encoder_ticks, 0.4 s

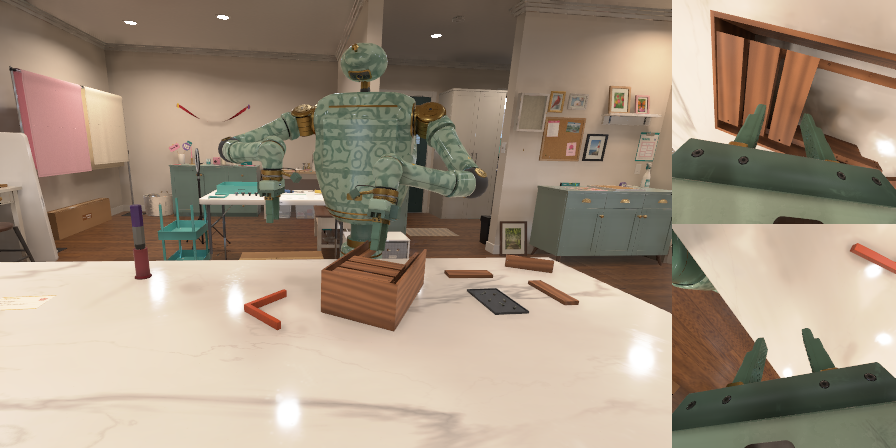R joints 62 47 -72 116 104 -114 2, 399 -201 187, 1 0 -100, 98 17 0, 48. L joints 47 33 -56 105 77 -111 -7, 480 158 156, 26 -4 -96, -96 13 -26, 48. Torso joints 390. Base. Camera 1347 317 417, -93 -30 -23, -31 95 2
2752,2581,1226,3366,3236,754,2075,48,2578,2419,1413,3242,2925,781,1969,48,390,0,0,2048

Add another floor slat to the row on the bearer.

2752,2581,1226,3366,3236,754,2075,48,2581,2418,1413,3241,2930,776,1971,48,390,0,0,2048
